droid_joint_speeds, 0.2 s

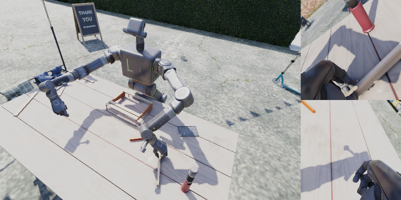R joints 64 33 -39 58 80 -92 -39, 563 -259 127, -29 -1 -96, 51 85 -16, 28, tips 16 17 107, 17 76 108, 6 43 74, -10 40 66, -21 39 59. L joints 93 49 -122 83 69 -87 144, 472 442 27, 0 0 -100, 23 -97 0, 2, tips 17 -41 121, 19 -59 124, 4 -58 124, -13 -56 121, -28 -58 110. Torso joints 275. Base. Camera 983 611 948, -68 -35 -65, -49 87 5

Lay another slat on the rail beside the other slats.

[0.00, 0.00, 0.00, 0.01, 0.00, 0.00, 0.00, 0.72, 0.000, 0.000, 0.000, 0.000, 0.000, 0.000, 0.000, 0.000, 0.000, 0.000, 0.000, 0.000, 0.000, 0.000, 0.000, 0.17, 0.01, 0.09, 0.18, 0.07, -0.26, 0.02, 1.00, 0.000, 0.000, 0.000, 0.000, 0.000, 0.000, 0.000, 0.000, 0.000, 0.000, 0.000, 0.000, 0.000, 0.000, 0.000, 0.000, 0.000, 0.000, 0.00]
